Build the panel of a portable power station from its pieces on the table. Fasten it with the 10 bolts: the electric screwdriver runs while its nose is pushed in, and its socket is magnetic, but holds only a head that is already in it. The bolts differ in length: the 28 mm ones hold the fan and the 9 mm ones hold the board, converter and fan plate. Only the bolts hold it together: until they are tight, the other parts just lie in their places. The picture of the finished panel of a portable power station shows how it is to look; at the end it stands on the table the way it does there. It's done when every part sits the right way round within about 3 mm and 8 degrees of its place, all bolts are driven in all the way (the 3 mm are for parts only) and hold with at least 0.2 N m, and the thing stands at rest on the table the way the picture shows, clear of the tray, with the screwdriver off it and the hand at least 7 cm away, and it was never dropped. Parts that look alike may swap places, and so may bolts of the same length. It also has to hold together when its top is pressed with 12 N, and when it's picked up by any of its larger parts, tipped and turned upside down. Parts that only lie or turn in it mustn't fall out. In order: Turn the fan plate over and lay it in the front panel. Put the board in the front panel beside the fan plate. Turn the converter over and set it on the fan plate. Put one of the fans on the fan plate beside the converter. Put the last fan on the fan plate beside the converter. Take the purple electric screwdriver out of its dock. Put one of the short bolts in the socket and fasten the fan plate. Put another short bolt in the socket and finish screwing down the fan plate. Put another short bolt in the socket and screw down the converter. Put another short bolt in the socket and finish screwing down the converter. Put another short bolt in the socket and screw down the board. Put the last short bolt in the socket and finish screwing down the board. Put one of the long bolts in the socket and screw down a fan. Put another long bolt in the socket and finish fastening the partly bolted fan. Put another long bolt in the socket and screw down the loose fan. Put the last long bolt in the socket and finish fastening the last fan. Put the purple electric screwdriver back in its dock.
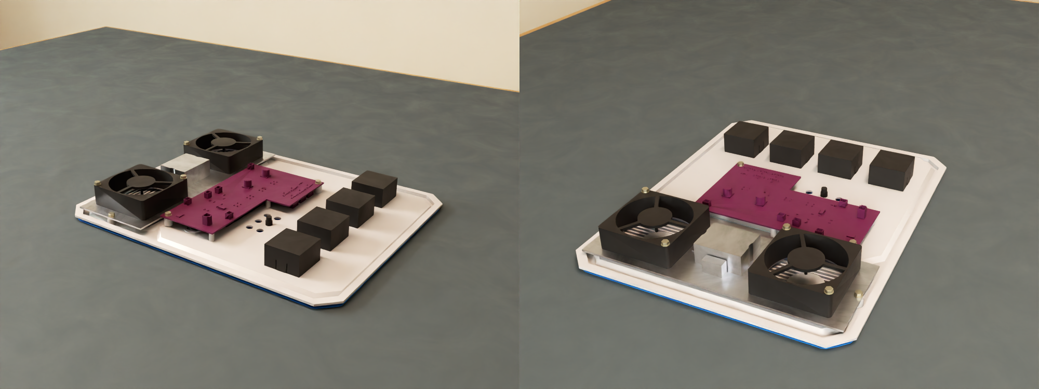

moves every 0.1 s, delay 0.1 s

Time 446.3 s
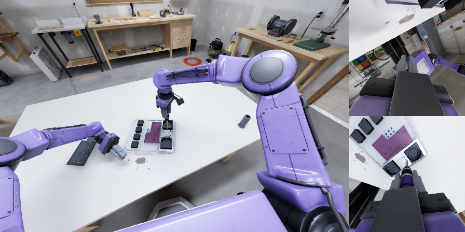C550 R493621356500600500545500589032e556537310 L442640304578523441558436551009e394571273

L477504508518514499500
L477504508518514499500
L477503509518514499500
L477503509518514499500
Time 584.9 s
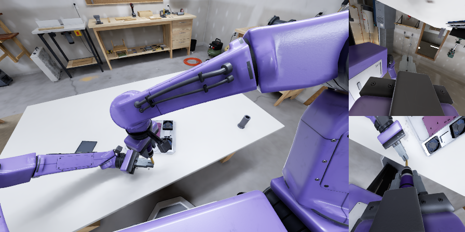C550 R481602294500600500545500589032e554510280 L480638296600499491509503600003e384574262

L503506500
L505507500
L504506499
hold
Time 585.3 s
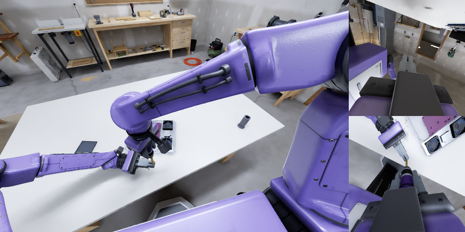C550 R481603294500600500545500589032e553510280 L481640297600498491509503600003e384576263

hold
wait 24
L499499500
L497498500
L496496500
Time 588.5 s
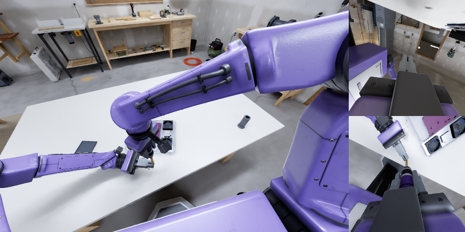C550 R481602294500600500545500589032e553510280 L480639296600498491509503600003e384575263

hold
L501499500500500499509
L500502500
L502505500
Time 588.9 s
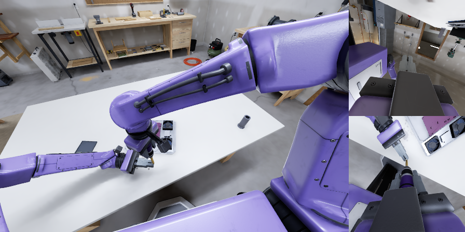C550 R481602294500600500545500589032e553510280 L480638297600498491509503600003e384574262

L504507499
L505507499
hold
hold
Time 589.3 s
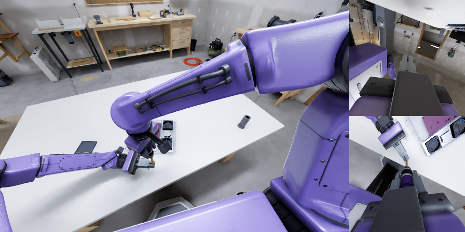C550 R481603294500600500545500589032e553510280 L481640296600498491509503600003e384576263

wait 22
L500499500
L500497500
L500495500
L500494500
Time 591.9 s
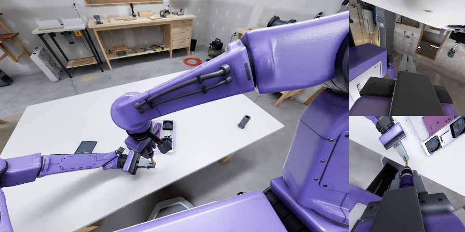C550 R481603294500600500545500589032e553510280 L481640296600498491509503600003e385576264

L500494499
L500494499
L500493499
L500493500
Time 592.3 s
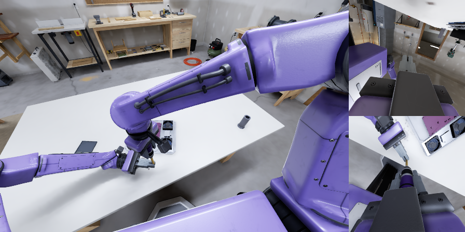C550 R481602294500600500545500589032e553510280 L481638296600498492508504600003e384575263

L501494500
hold
L501498500
L501502500500500499509
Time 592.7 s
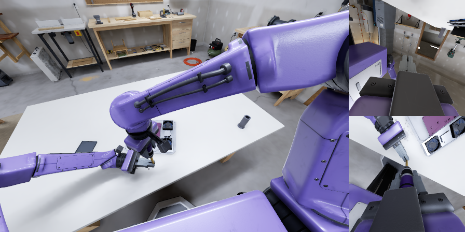C550 R481602294500600500545500590032e553510280 L481637296600499491509503600003e384574262

L500504499
R500499500 L500499500500500500500
hold
hold
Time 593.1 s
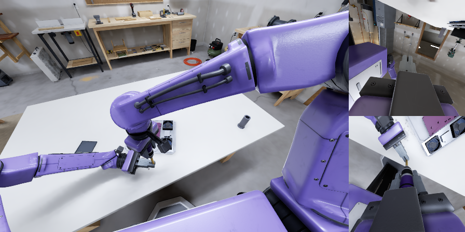C550 R481602294500600500545500589032e553510280 L481638296600498491509503600003e384575263

hold
hold
hold
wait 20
L500499500500500500515
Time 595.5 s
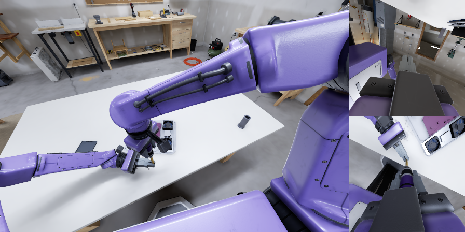C550 R481601294500600500545500589032e553510280 L481637296600499491509503600003e384574263

L500499500500500500507
hold
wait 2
L499502500
L497504500
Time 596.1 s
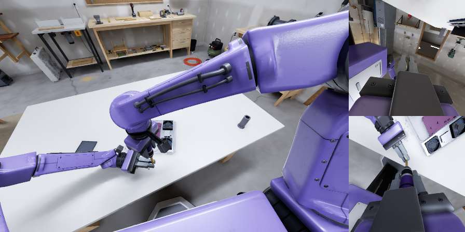C550 R481602294500600500545500589032e553510280 L481637297600499491509503600009e384574263

L493505500
R500499500 L487504501
R497501506 L480503502500500501500
R493504514 L473502503500500502500
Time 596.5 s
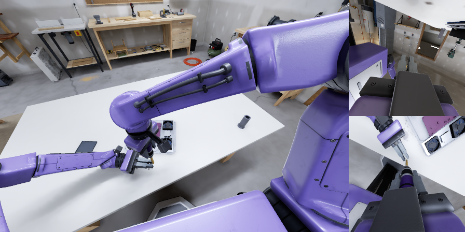C550 R481602294500600500545500589032e553510280 L479638297600499491509503600009e383574262

R487509526 L465503503501500507500
R482513536 L458505505501500514500
R477516543 L455506505502500519500
R474517547 L454507505502500522500
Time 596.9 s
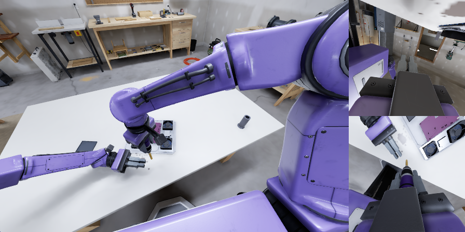C550 R477605302501600500545500589032e548513284 L467640298599507491508503600009e381570258

R474518548 L455507505502500523500
R474518549 L454507505502500523500
R475518548e475534525 L454507506502500523500
R476518546 L454507505502501523500
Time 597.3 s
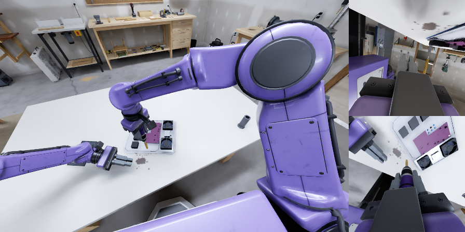C550 R468611319501600500545500589032e538522292 L451642299594533493507503600009e379559251

R481518538 L454507506502501523500
R486518529 L453507505502500523500
R492518517 L452507505502500523500
R496517508 L452507504502500524500
